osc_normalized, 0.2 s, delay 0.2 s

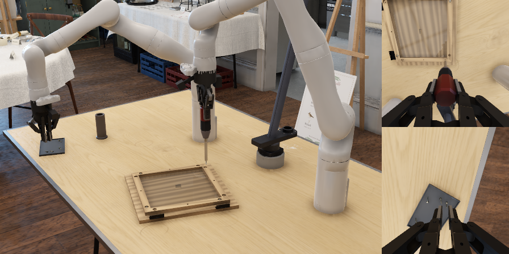R 624 -569 76, -1 6 -100, 99 17 0, 12. L 233 -77 232, 0 1 -100, -34 -94 -1, 32. Camera 1166 1222 821, -52 -77 -37, -83 56 -2

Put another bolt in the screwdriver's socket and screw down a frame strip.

[-0.001, -0.010, -0.036, -0.008, 0.000, 0.002, 0.72, 0.000, 0.000, 0.000, 0.000, 0.000, 0.000, 0.48]
